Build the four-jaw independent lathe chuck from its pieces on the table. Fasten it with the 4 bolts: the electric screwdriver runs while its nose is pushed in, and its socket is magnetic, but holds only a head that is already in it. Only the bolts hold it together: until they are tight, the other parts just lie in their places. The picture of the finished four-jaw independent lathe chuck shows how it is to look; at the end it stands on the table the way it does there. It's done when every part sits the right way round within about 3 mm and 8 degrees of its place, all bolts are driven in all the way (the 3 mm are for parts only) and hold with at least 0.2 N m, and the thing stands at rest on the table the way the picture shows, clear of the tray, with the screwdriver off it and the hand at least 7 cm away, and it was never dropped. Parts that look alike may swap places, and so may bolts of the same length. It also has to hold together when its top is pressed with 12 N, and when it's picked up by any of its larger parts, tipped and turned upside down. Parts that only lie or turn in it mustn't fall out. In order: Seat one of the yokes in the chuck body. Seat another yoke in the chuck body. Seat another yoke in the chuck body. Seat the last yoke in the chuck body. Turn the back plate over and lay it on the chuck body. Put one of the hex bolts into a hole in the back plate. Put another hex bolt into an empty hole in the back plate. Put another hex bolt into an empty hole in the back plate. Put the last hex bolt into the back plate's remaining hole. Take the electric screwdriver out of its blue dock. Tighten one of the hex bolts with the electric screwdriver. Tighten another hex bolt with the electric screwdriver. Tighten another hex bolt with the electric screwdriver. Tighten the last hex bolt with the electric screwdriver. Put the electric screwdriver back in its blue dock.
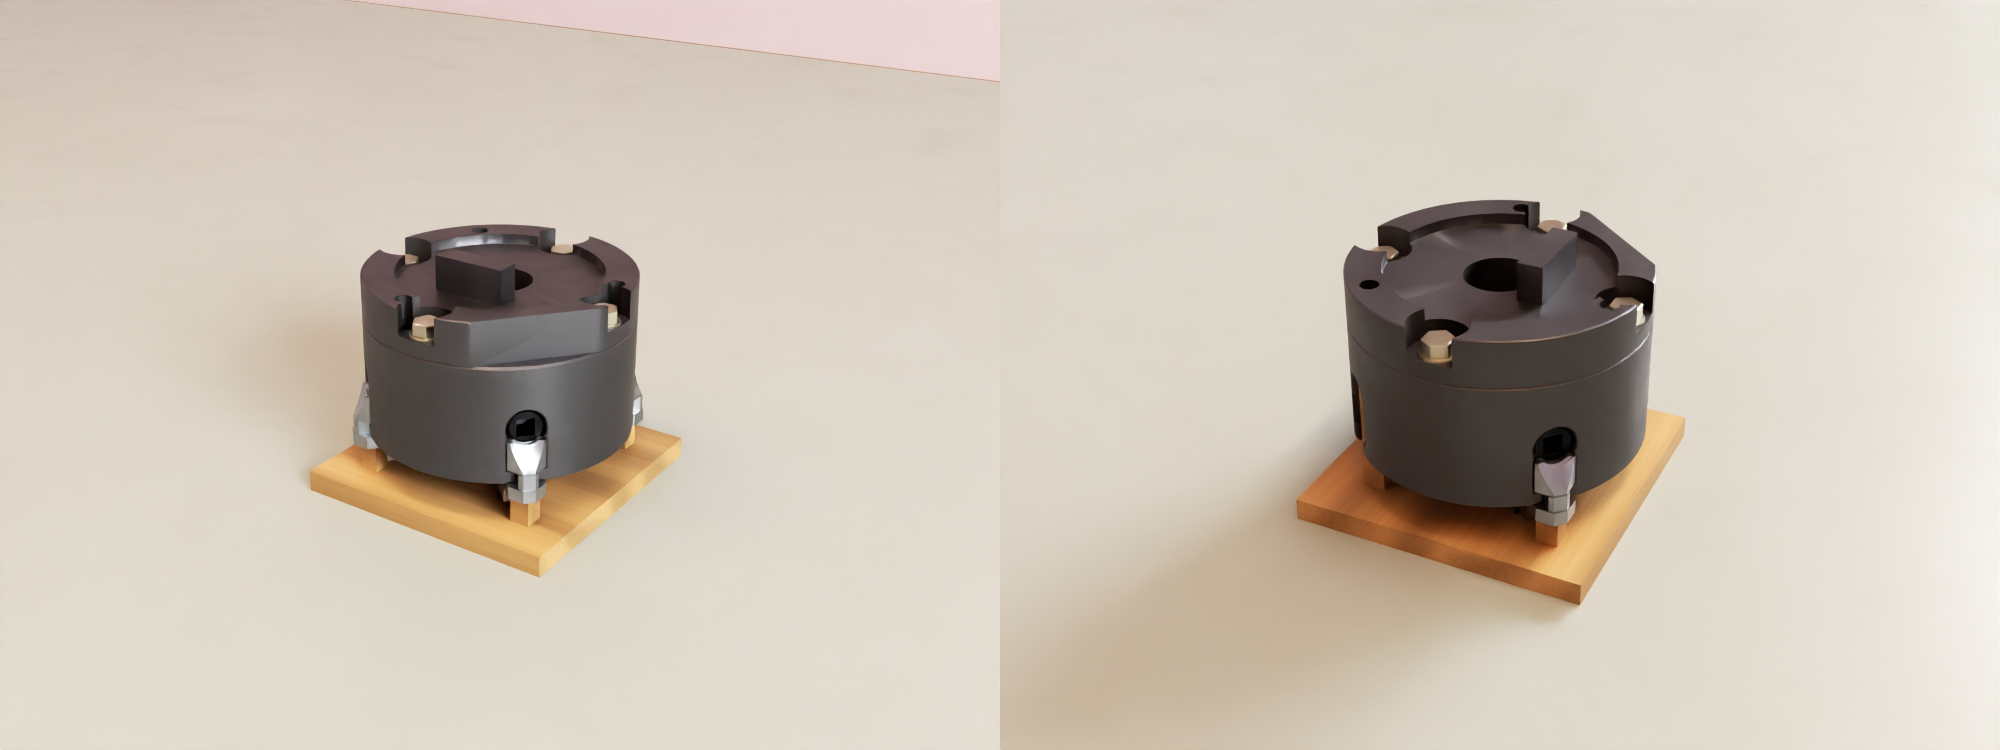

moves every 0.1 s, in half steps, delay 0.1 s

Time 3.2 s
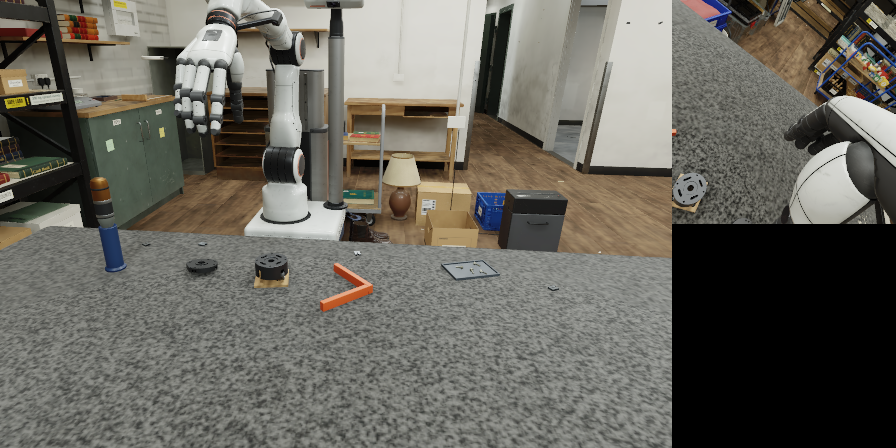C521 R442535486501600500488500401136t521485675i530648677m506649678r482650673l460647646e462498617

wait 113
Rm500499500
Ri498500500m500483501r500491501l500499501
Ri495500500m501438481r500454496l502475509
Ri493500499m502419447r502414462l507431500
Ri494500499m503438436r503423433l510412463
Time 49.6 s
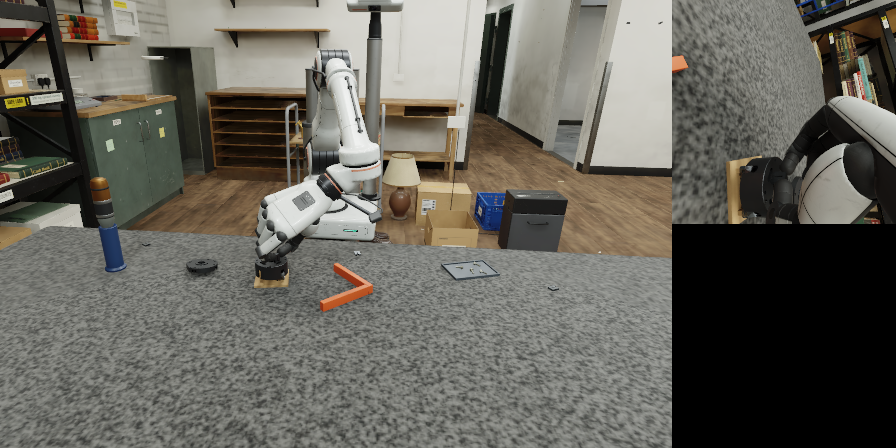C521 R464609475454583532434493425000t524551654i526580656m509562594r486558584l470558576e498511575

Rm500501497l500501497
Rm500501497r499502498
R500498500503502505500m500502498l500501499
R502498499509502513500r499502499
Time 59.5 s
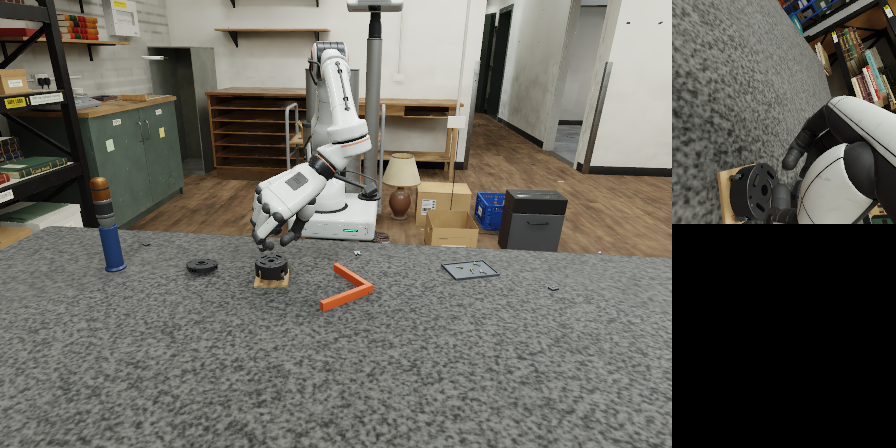C521 R466602474466591522433493426009t524545654i525588656m509561604r486557594l469556582e495506584

Rl501500502
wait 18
R499496503
R500488500495500496500
R500478500492498493500t500501500
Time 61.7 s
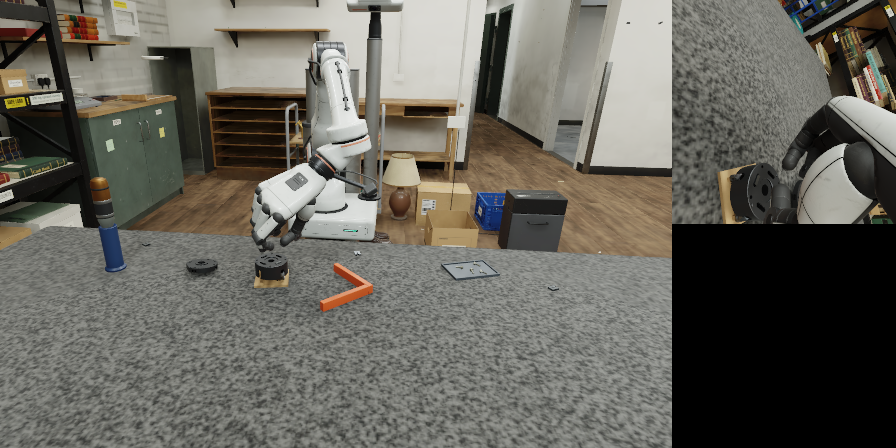C521 R466602474466592522433493426009t524545654i525588656m509562605r486557594l470556584e495506584

R499464503488498486500
R499452503482498480500
R497440504481498476500t500502499i500497499m500500499r500500499l500500499
R496436502478496476500t501504498i501495498m500499495r500500496l500500496
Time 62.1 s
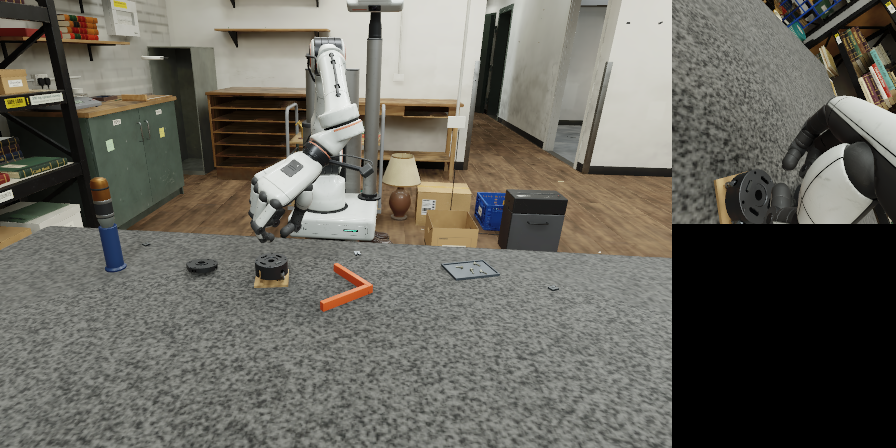C521 R467594473477597512434493426008t524546654i525588656m509562605r486557594l470556584e492501594

R497438499478496476500t500507497i501493497l501500496
R498448501482498478500t501506498i501494498m500500495r500500496l501501496
R498460501487498484500t500504499m500500495r500500496l501501496
R499474503493498490500t499496503i499504503m499500503r500500503l500500503
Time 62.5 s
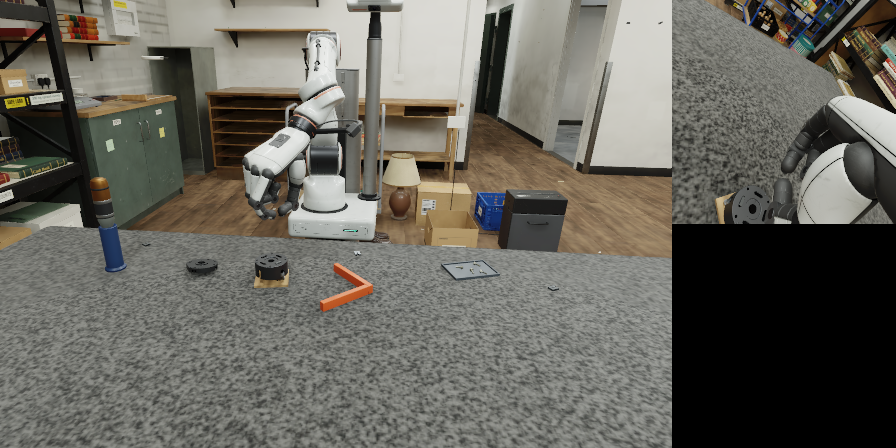C521 R467582472493600497434494425000t525552652i526581654m509561599r486557589l470556580e490498604

R499488503495500496500t499495503m499502505r500500503l500499502
Rr500500503
Rm500500503r500500502l500500503
Rm500500502r500500502
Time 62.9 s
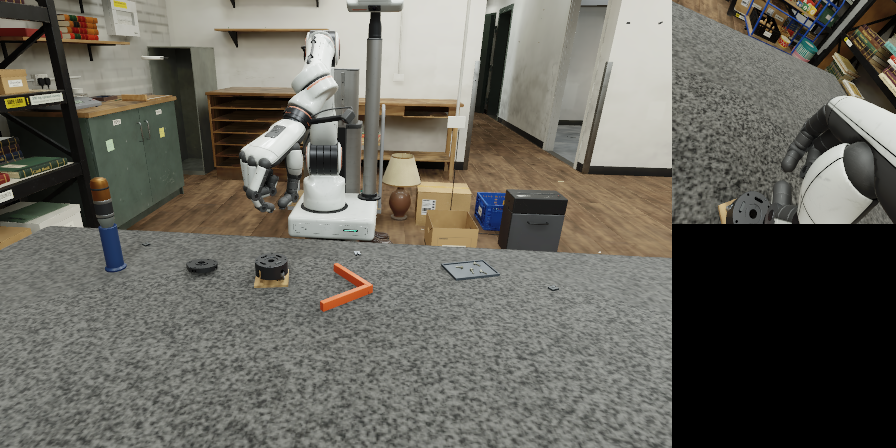C521 R467580472496600495434494425005t524548654i525586657m509563603r486557592l470556582e490498606

Rm500499502
R501502502l500500501
R501514502e500516500
R499532503e500534500
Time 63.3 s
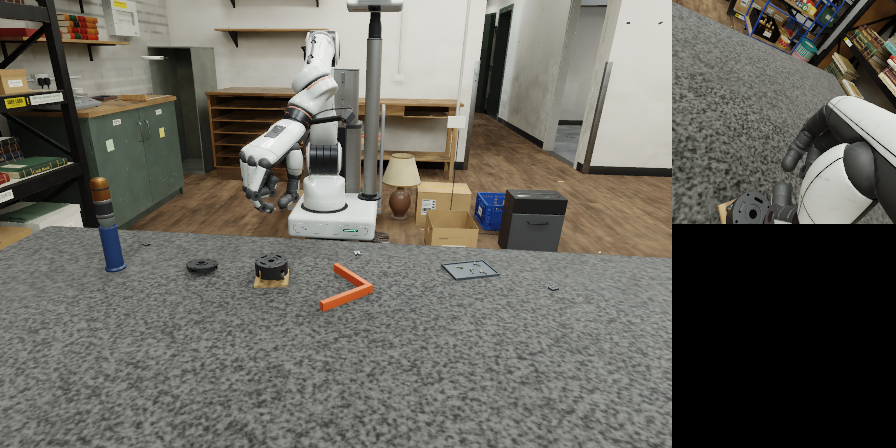C521 R467581472496600495434494425005t524548655i525586657m509561605r486557594l470556585e490499606

R498546501e500550500
R498550501e500556500
R501556502e501564502
R501558502e499570503
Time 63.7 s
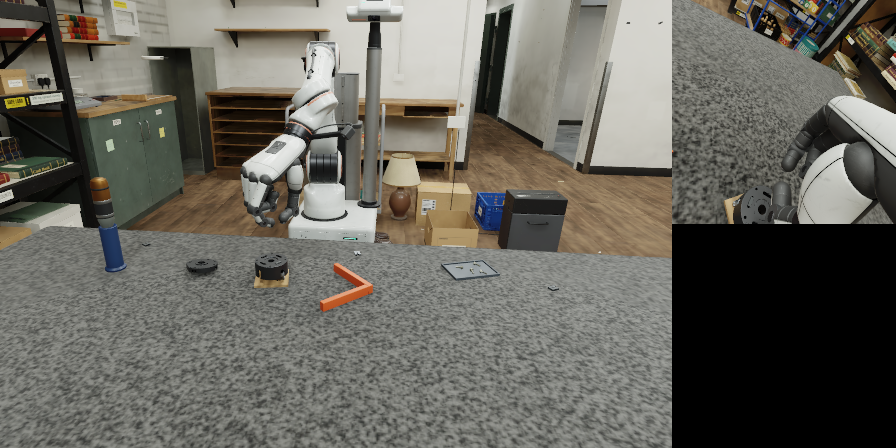C521 R467592472496600495434494425005t524548655i525586657m509561605r486557594l470556585e490509605

R499558503e499574503
R498548501e500572504
R498536501e501566506
R499520503e499550507
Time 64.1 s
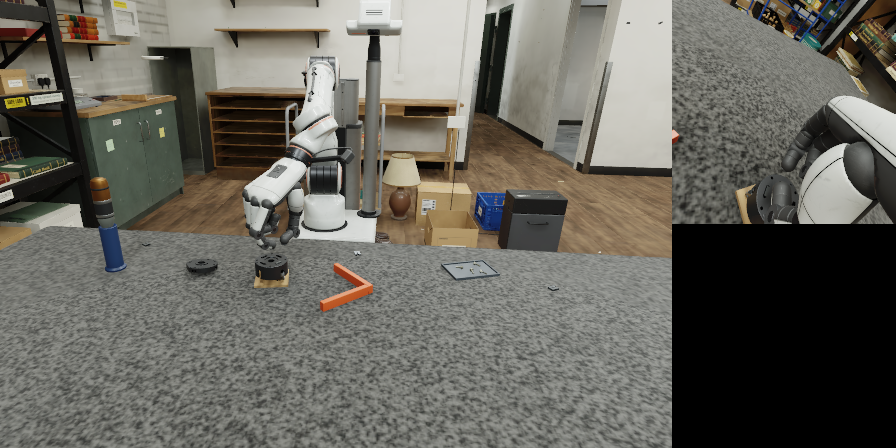C521 R467604472496600495434494425005t524548655i525586657m509561605r486557594l470556585e490519605

hold
hold
R500498500
hold
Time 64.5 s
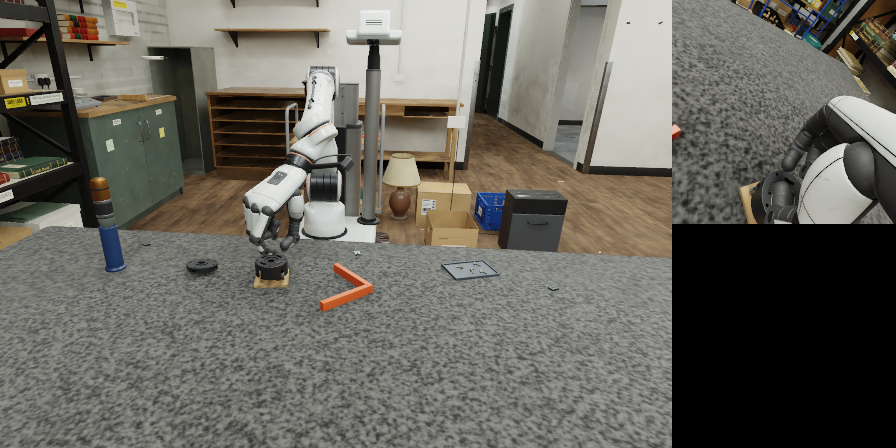C521 R467605472496600495434493425005t524548655i525586657m509561605r486557594l470556585e490522606

hold
hold
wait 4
R499502503
R498506505
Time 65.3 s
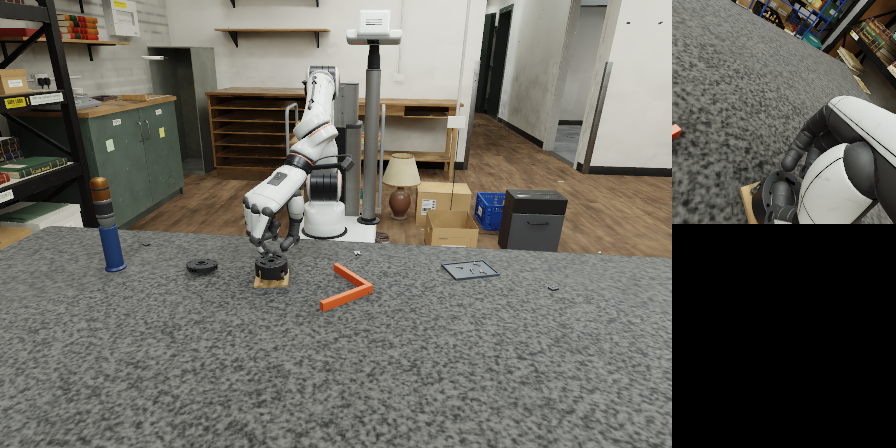C521 R467606472496600495434494425005t524548655i525586657m509561605r486557594l470556585e490522605

R499512507t500502499i500498499
R501518506t501504498i501496498m500500496r500501496l501500497
R501520506501498497500t501503499m500500495r500500496l501500496
R499514503t500499501i500500501m500501501r500500501l500500501
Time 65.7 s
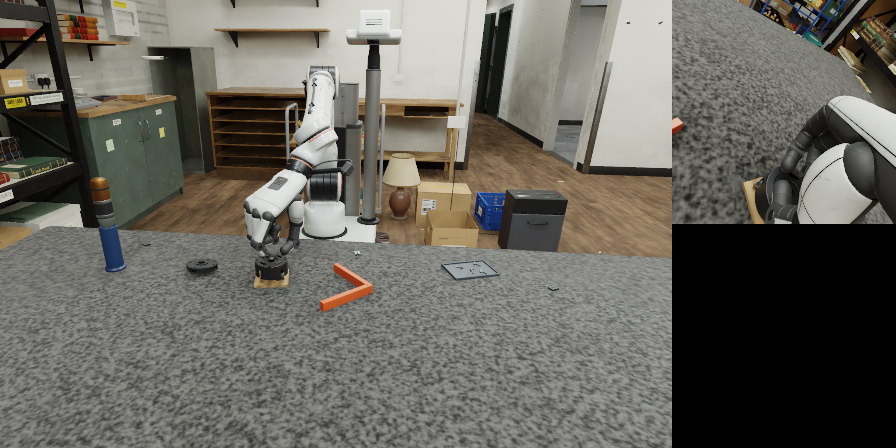C521 R467609473496600495434494425001t525550653i526584656m509561603r486557591l470556583e490522606

R498506501500500500500i499502501m500500503l500500502
R499502503
Rm500500502
hold
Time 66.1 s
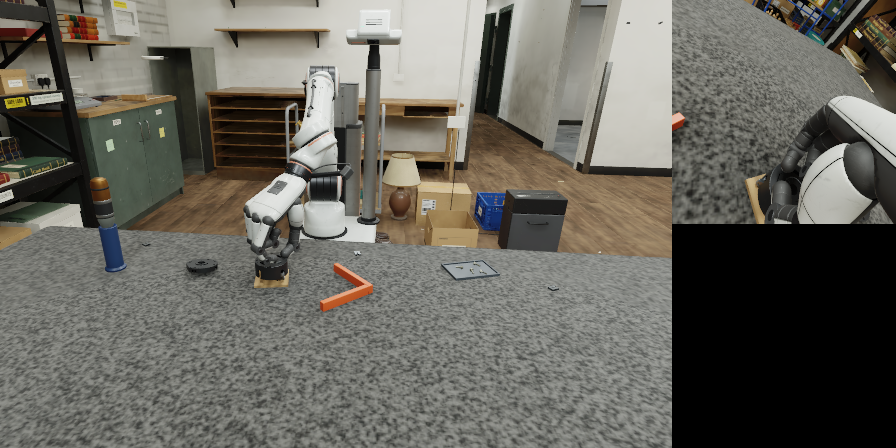C521 R467611473497600495435494424004t524548655i525585657m509561605r486557594l470556584e490522605

hold
Ri500499500
R498498501
R498500501
R498502501
R499504503
R499504503
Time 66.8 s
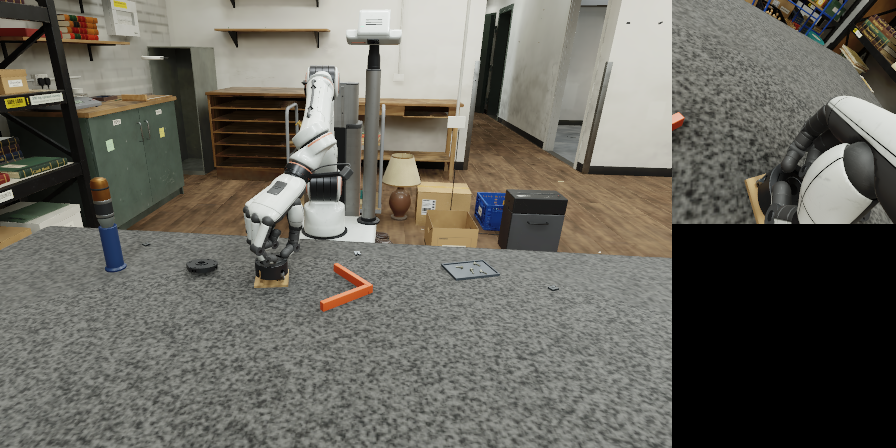C521 R467611473497600495435494424004t524548655i525585657m509561605r486557594l470556584e490522605

R500504500
R500504500
R501504502
R499498503
hold
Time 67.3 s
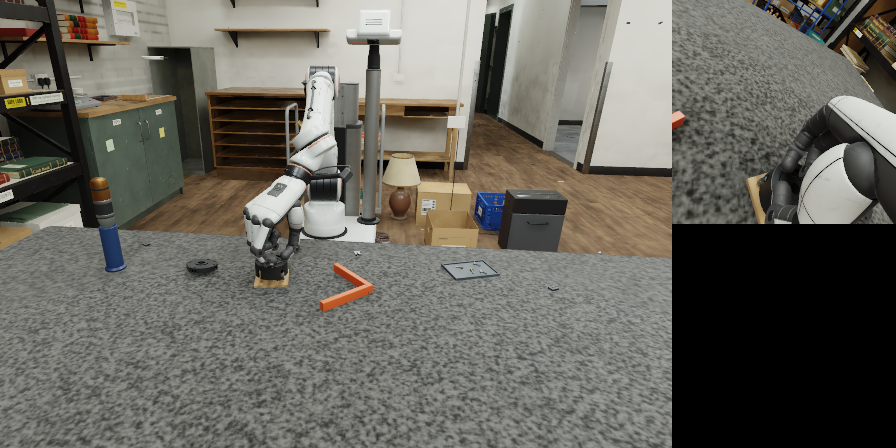C521 R467612473497600495435494424003t524549654i525585657m509561605r486557594l470556584e490522605

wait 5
R501502502
R501504502
R499504503
R499506503t500502500i500497500
Rt500504500i500495500
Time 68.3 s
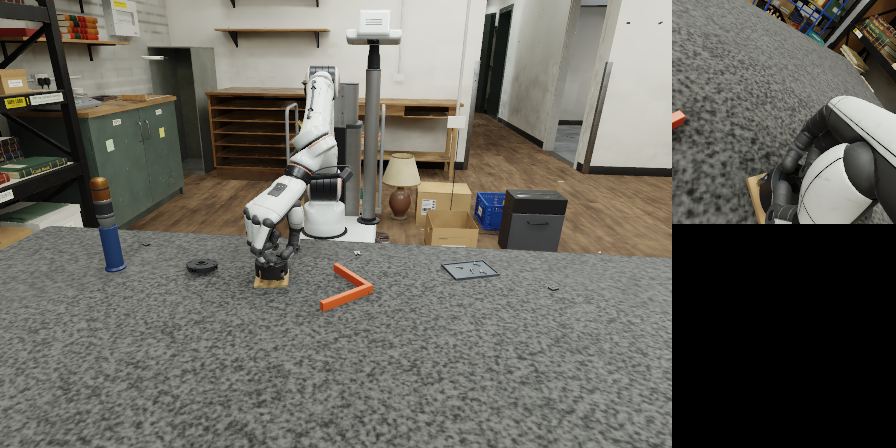C521 R467612473497600495435494424003t524549654i525585657m509561605r486557594l470556584e490522605

hold
Rt500503500i500500501
Rt500503500i500501500
hold
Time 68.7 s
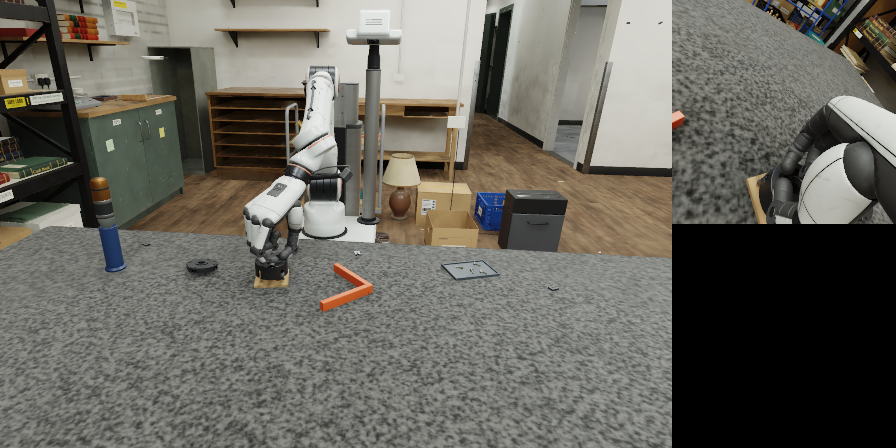C521 R467612473497600495435494424000t524553654i526582657m509561605r486557594l470556584e490522605

Rt500498500
Rt500500499i500497499m500500498r500500499l500500499
Rm500499495r500500496l500500496
hold
Rt501502499i501496499m500500495r500500496l501501496
Rt501506498i501493497m500500495r500500496l501501497
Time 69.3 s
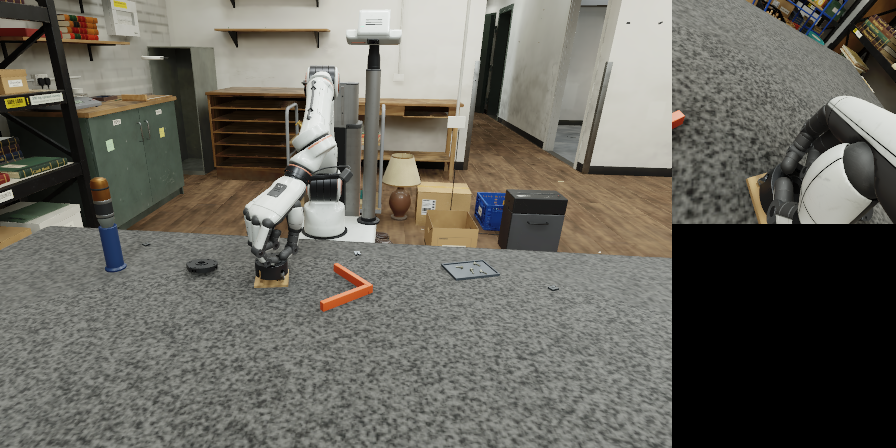C521 R467612473497600495435494424000t524553653i526582656m509561600r486557589l470556580e490522605

Rt502509497i502490496r500500496l501501497
R501504502m500500496r500501496l500501497
Rm500500496r500501496l500501497
R501502502t501509496m500500496r500501496l500501497
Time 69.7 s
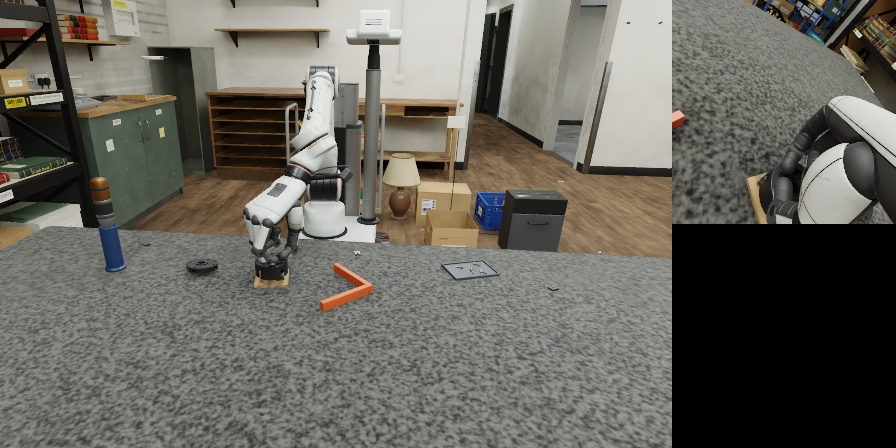C521 R467612473497600495435494424000t524553654i526582656m509561595r486558585l470558576e490522605

R501500502m500501496r499501496l500501497
R501496502m500501497l500501497
R501492502m500502498r499502498l500501498
R503486501m500502498
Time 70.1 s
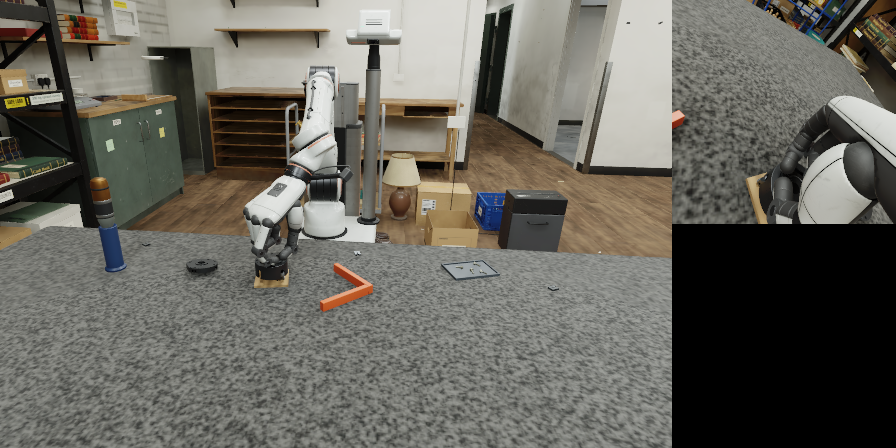C521 R467612473497600495435495424000t524554654i526582657m509562590r486559581l469559573e490522605

R503480501r500502499
R501480502t501508497i501490495r500502499
R498482501i501494498
R499500503
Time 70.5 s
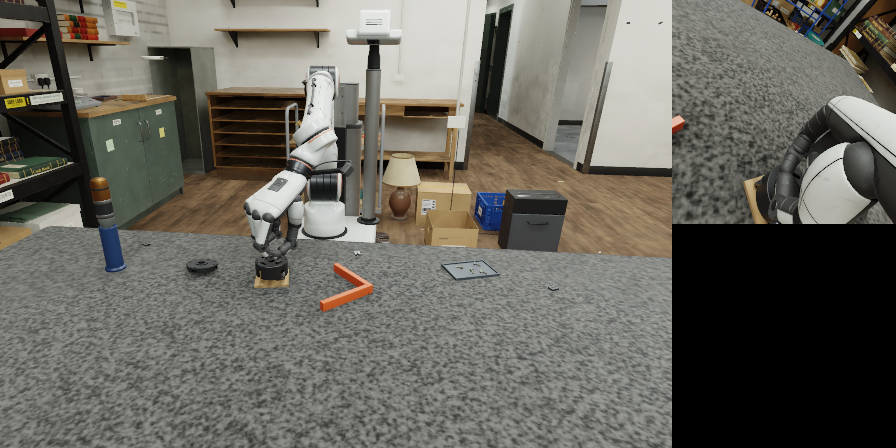C521 R467608473497600495435494424000t525559652i527576654m509564589r486561580l469559572e490522606

Rt501506498i501493497
Ri501493497
R500496500t501507498
Rt501507497
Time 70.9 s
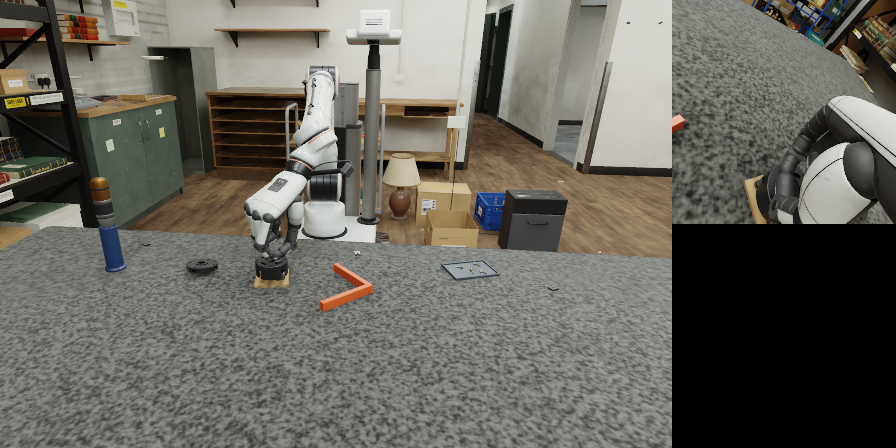C521 R468609473497600495435494424000t525559653i527576655m509564589r486561580l469559572e490522606

Ri501492496
Rt501505498i501494497m500500499r500501499l500501499
R498496501t501507497i501492496
R498492501i501493497m500500501r499500500l501500500
R498486501t501502499i501498498m500501504r500499502l501500503
R499482503t500495501i499503500m500496509r500497509l502495507
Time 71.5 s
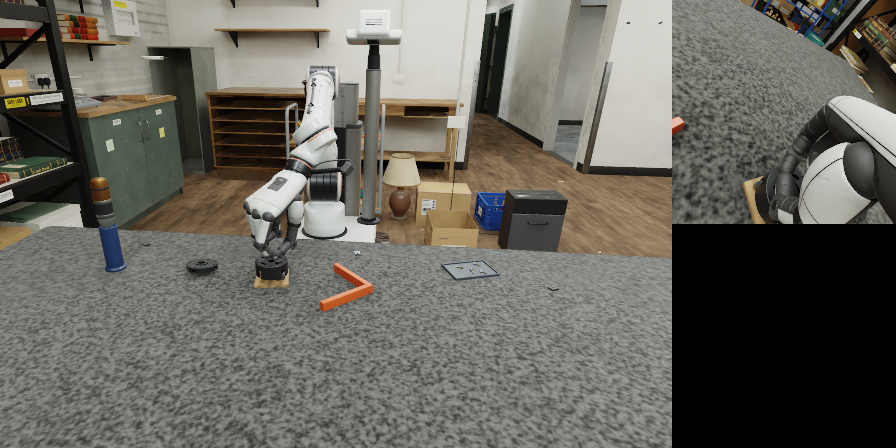C521 R467608473497600495435494424000t524560653i527575656m509564589r486561579l469560572e490522606

R498482501t500489502i499509501m500499510r500496512l501497508
R498484501t500493501i499505501m500499507r500497510
R498488501t500493501i499507501m500500504r500499507l500499503
R498492501m499500503r500500503l500500502
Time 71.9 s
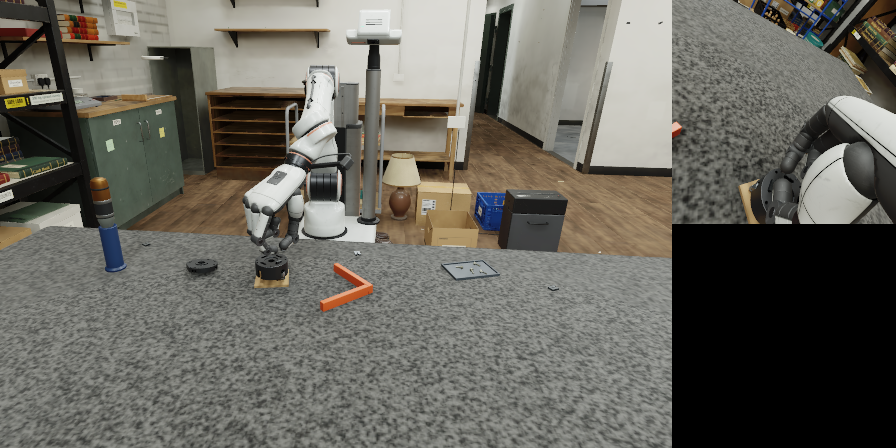C521 R467605473497600495435494424000t524551654i526583657m509562600r486557592l469556580e490522606

Rm499500503l500500502
Rm500500503l500500503
R499498503m500500503
Rm500500503
Ri500499500l501500501
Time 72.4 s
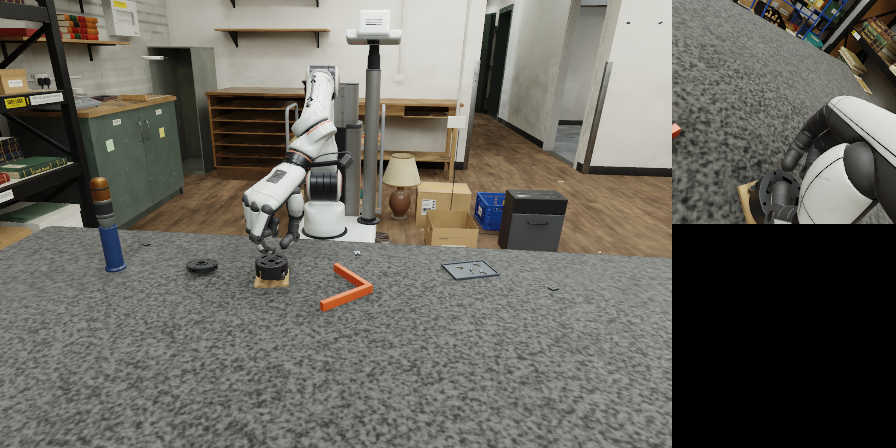C521 R467604473497600495435494424005t524548655i525586657m509561604r486557594l469556584e490522606

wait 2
R499500503
R499508503
R501516502i500499499
R501524502t500501500i500499500
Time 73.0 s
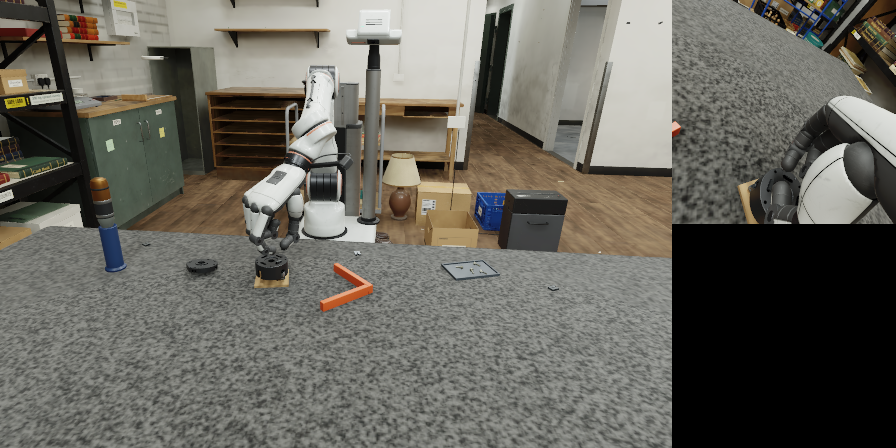C521 R467606473497600495435495424005t524548655i525586657m509561605r486557594l470556584e490522606

R501524502
R500520500i500499500
R500512500
hold
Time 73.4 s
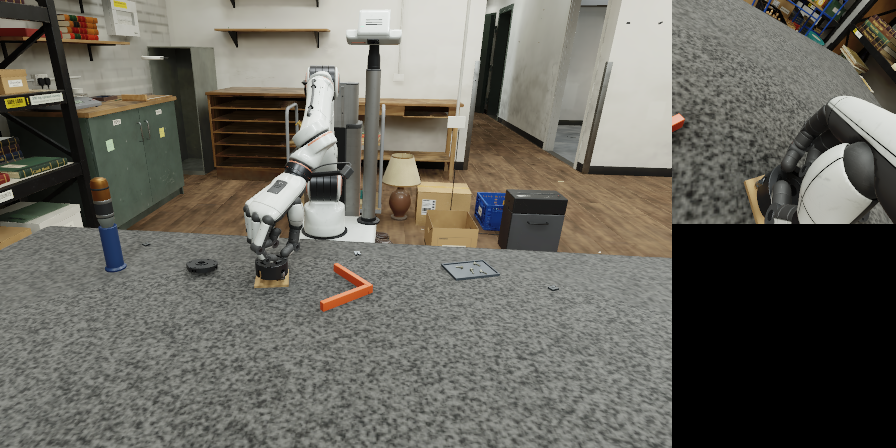C521 R467611473497600495435494424004t525549655i525585657m509561605r486557594l470556584e490522605

hold
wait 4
R501500502
R500502500
hold
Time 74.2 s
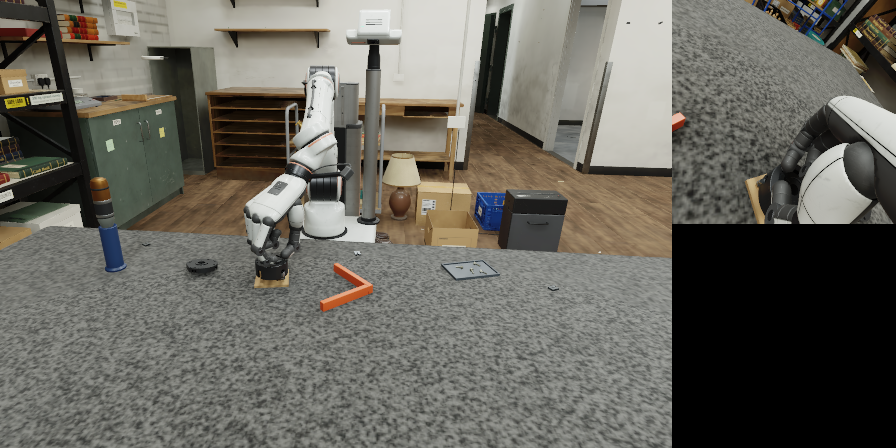C521 R467611473497600495435494424003t524549655i525585657m509561605r486557594l470556584e490522605

R498502501
R498502501
R499504503
hold
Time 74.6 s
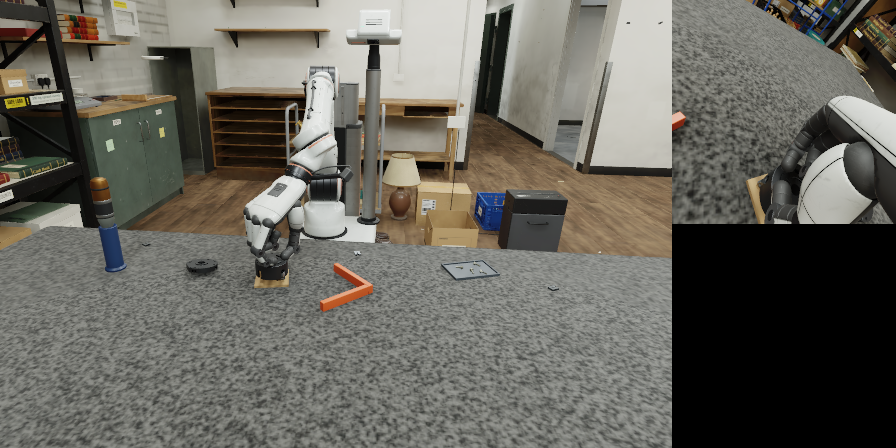C521 R467612473497600495435494424003t525549654i525585657m509561605r486557594l470556584e490523604

R498498501
R501498502
R501498502t500499500
hold
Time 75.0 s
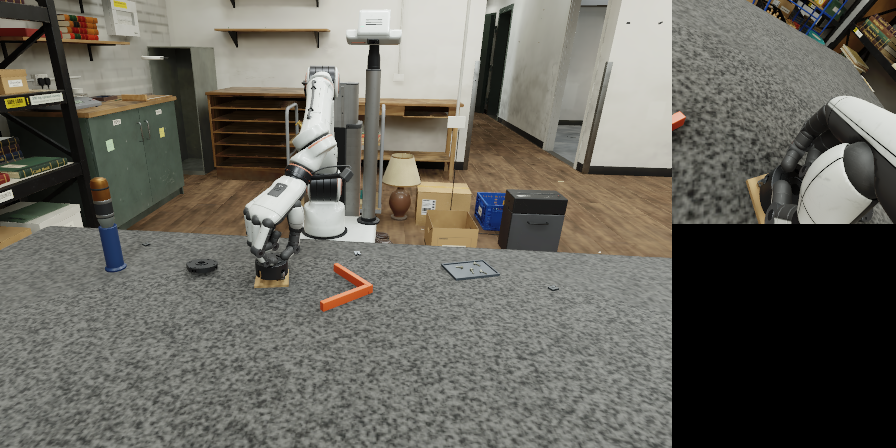C521 R467612473497600495435494424004t524548654i525585657m509561605r486557594l470556584e490523605

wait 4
R501502502
R501506502
R499508503
Rt500503501i500496500
Rt500504501i500495500
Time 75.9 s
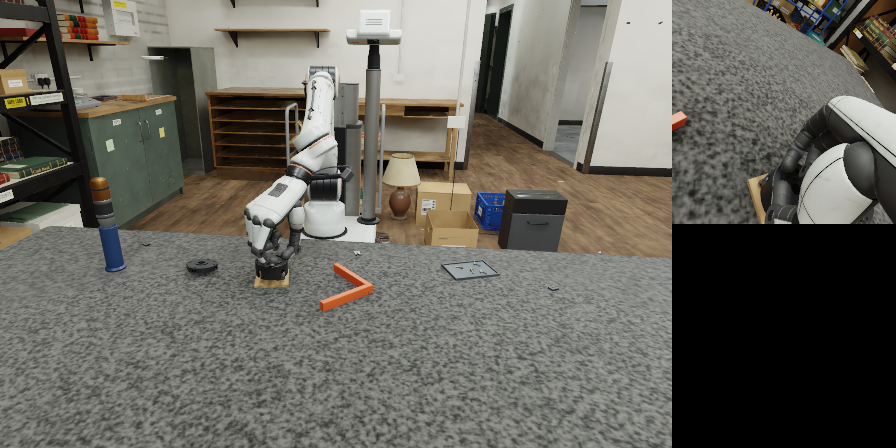C521 R468612473497600495435494424003t524549654i525585656m509561605r486557594l470556584e490522605

hold
Rt500503500i500499500
Rt500498500i500501500
Rt500500499i500498499m500500499r500500499l500500499
Ri500497499m500500496r500500496l500500496
Rm500500495
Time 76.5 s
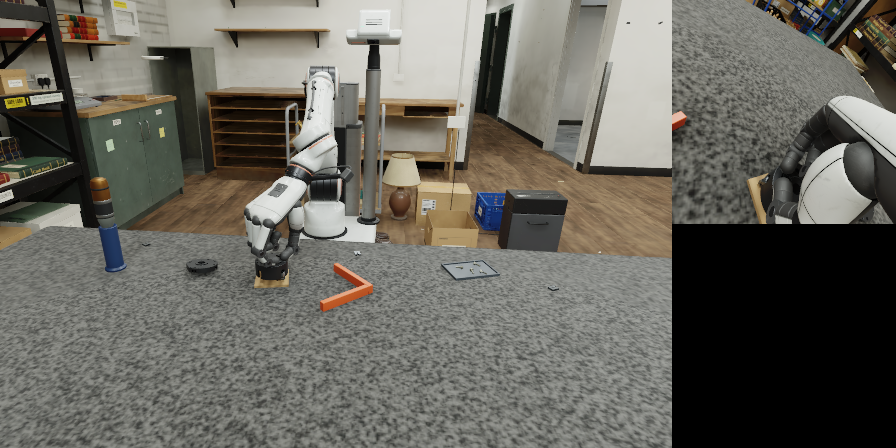C521 R467612473497600495435494424000t524552653i526582656m509562604r486557593l470556584e490523604

Rt500501500m500500495r500500496l501501496
Rm500500495r500500496l501501497
Rt501504499i501495499m500500496r500501496l500501497
Rt501507498i501492497m500500496r500501496l500501497
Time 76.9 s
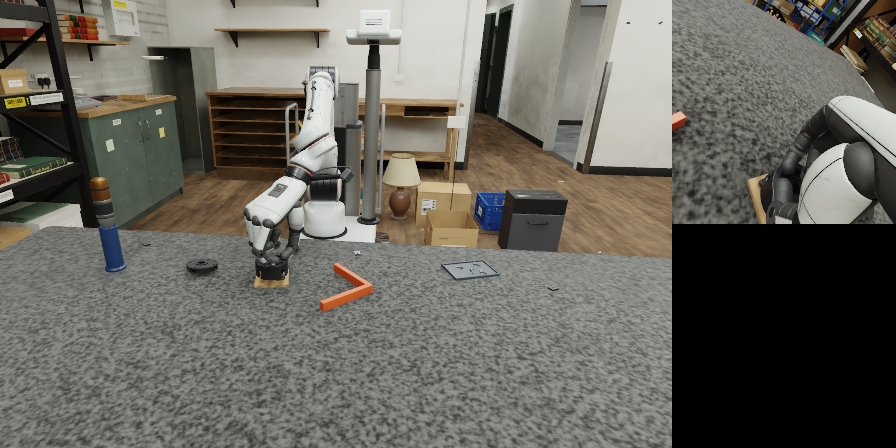C521 R467612473497600495435494424000t524552653i526582656m509562598r486557588l470557579e490523604

Rt501509497i502491496m500500496r500501496l500501497
Ri502490495m500500496r500501496l500501497
Rt501509496m500501496r500501496l500501497
R499504503m500501497l500501497
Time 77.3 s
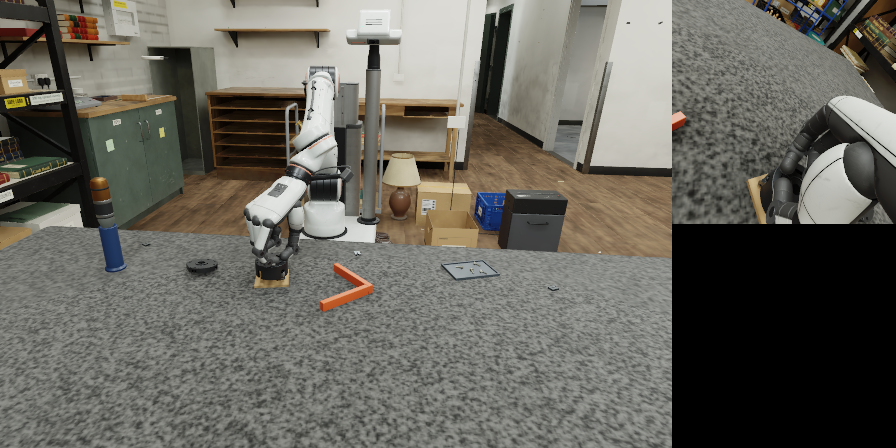C521 R467612473497600495435494424000t525552654i526582656m509562593r486558583l469558575e490523604

R499502503m500502498r499502498
R501496502m500501498r499502498
R501490502
R501486502r500501499
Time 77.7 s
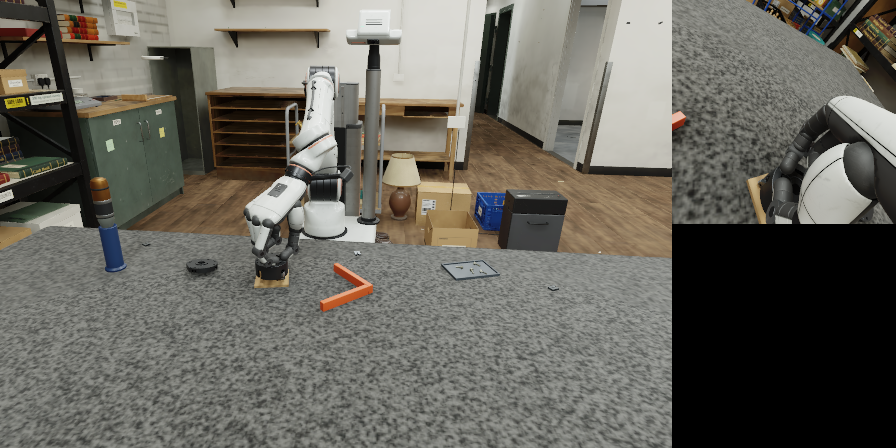C521 R467612473497600495435495424000t525552654i526582656m509564590r486560580l469559572e490523604

R499480503r500501499
R499480503i501490496
R498482501
R498484501t501510495
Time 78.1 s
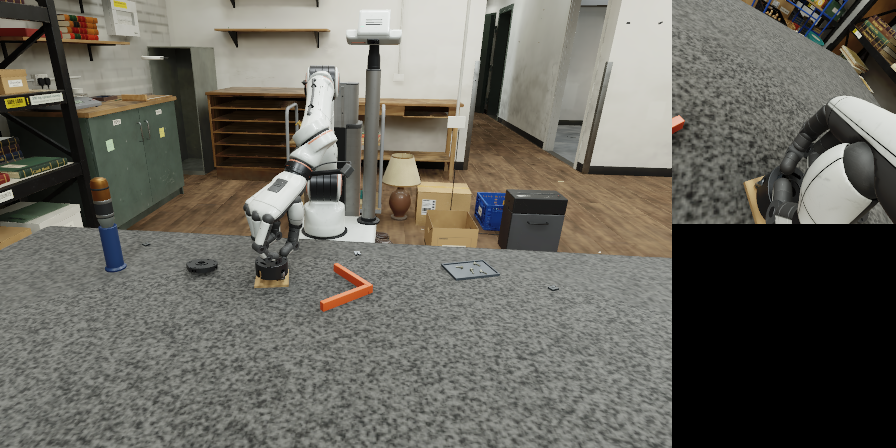C521 R467608473497600495435494424000t525552654i526581656m509564589r486561579l469559572e490522605

R498486501
R497488504
R497492504
hold
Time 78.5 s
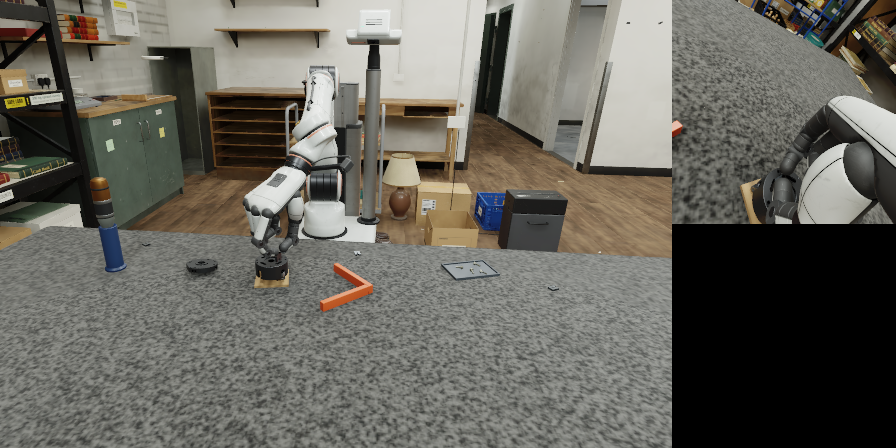C521 R467606473497600495435494424000t525552654i526581657m509564589r486561579l469559572e490522606

hold
hold
hold
Ri502490494
hold
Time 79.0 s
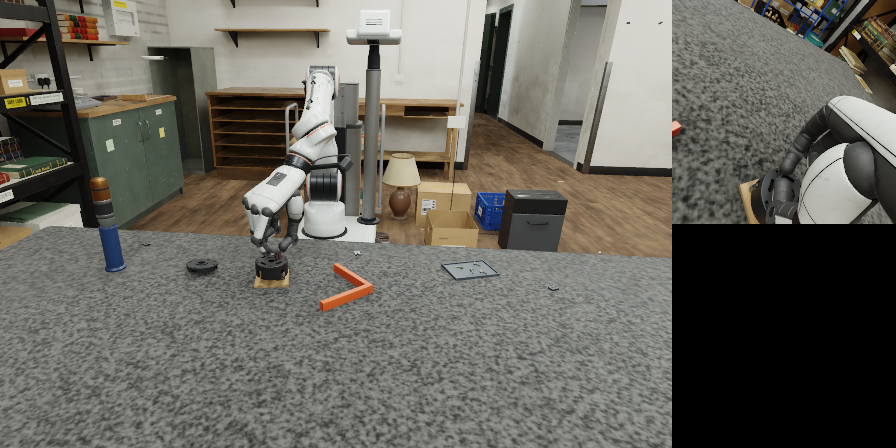C521 R467606473497600495435494424000t525552654i526581657m509564589r486561579l469559572e490522606

hold
hold
hold
R500498500500498500500t501508496i502492495
R500496500500494500500t501507497i502493496
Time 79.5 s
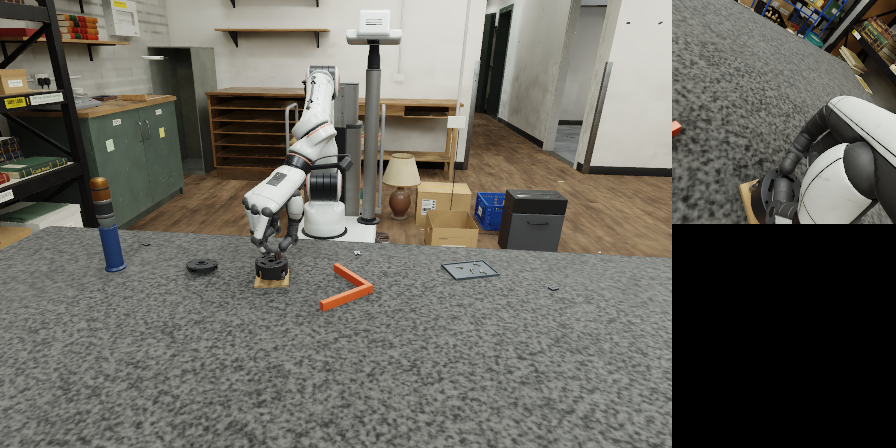C521 R467606473497600495435494424000t525552654i526581657m509564589r486561579l469559572e490522606

R497494499502490499500i501493496
R497490499504484500500t501506497
R495490496506478499500i501494497
R495490496506472499500
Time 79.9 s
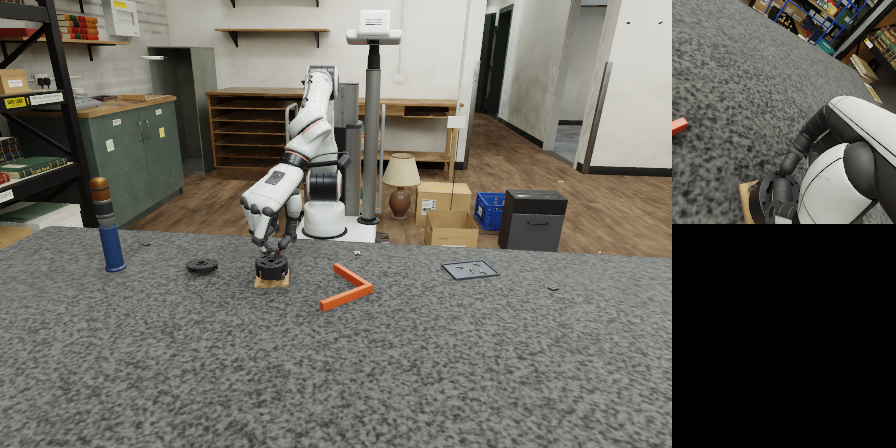C521 R467604472497600498445497417000t525552654i526581657m509564589r486561579l469559572e489522606

R495490496506470499500t500506497i501495497
R494486494504470500500
R494488494504468498500
R494490497502468499500
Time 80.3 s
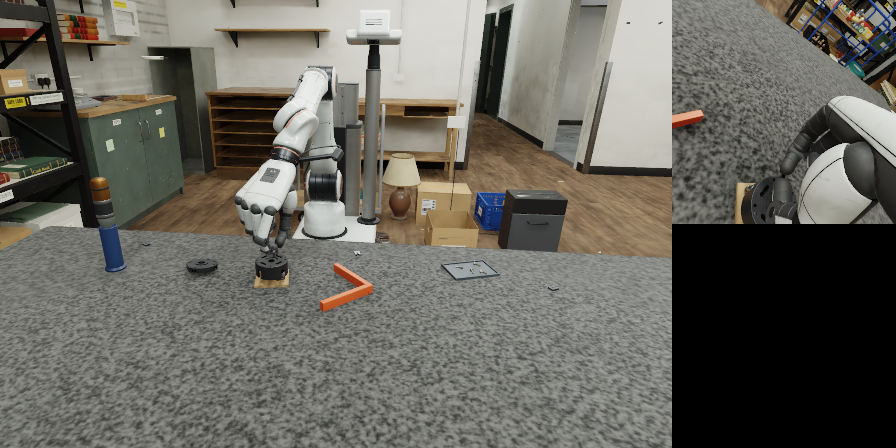C521 R466602471497600502466501406000t524552654i526581656m509564589r486561579l469559572e488523604

R495492498502470499500
R495492498502470499500
R495492498501470497500
R495494498501470497500
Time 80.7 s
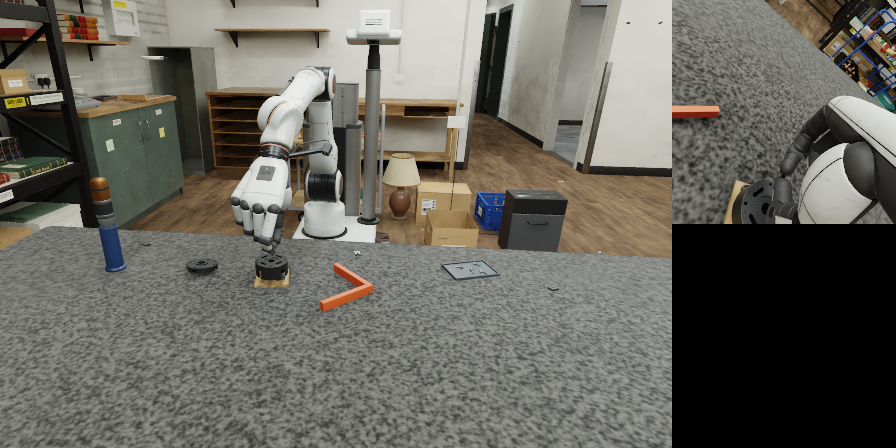C521 R465601470496600503489503401000t524552654i526581656m509564589r486561579l469559572e486523603

R496496500501470497500
R496498500501468497500
R494498501501468497500t501505498
R492498502501468497500
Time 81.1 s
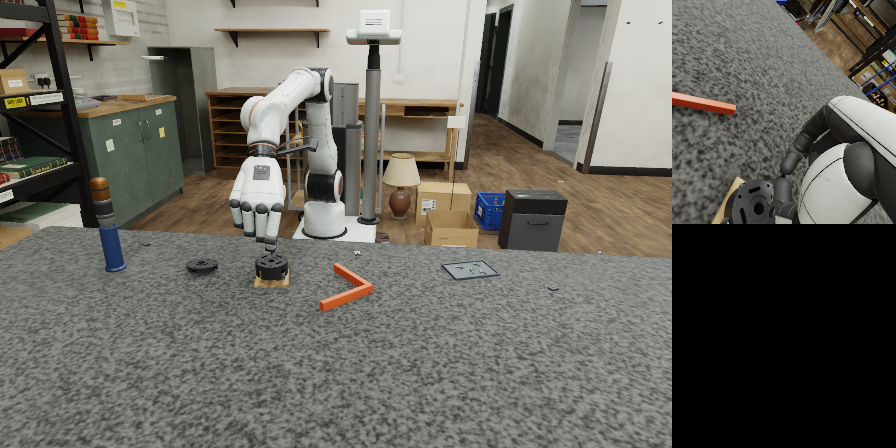C521 R464600469496600503513504401000t524552654i526581656m509564589r486561579l469559572e484524600

R493502504503466496500
R493502504500464496500
R492504506500464496500
R492504506500464496500
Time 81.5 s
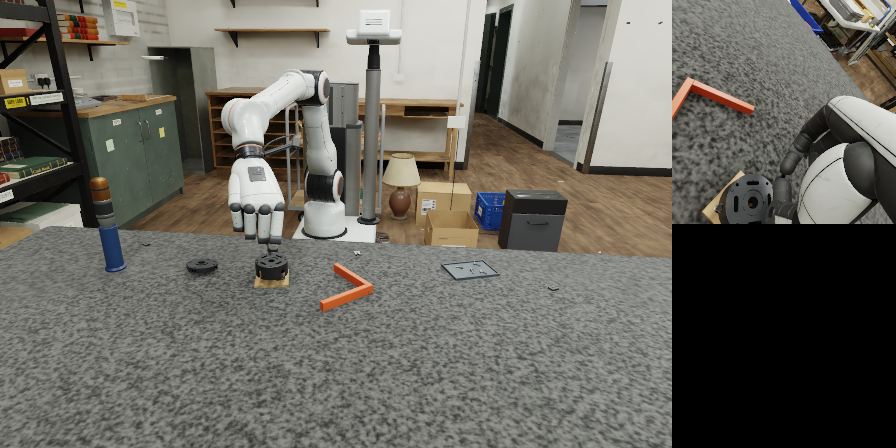C521 R463601470497600503538503408000t525552654i526581656m509564589r486561579l469559572e481526595

R492506506499462494500t500506497
R492506506497460495500
R491508509497462495500
R494508510497464495500
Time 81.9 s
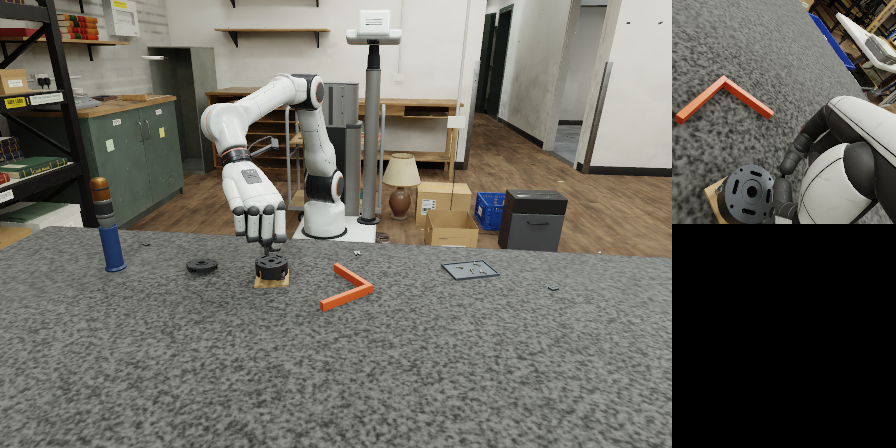C521 R462603471500600500564500423000t524552654i526581656m509564589r486561579l469559572e476529589

R496506509497472495500
R497504506498480496500
R498504505501488497500
hold
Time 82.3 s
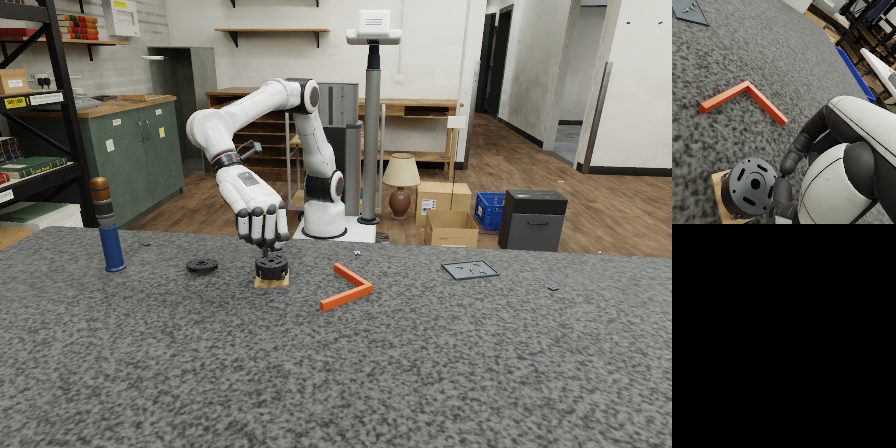C521 R461604472502600498576497435000t524552654i526581656m509564589r486561579l469559572e473531585

Ri501495498
hold
R498498501500500500500
Rt501506497
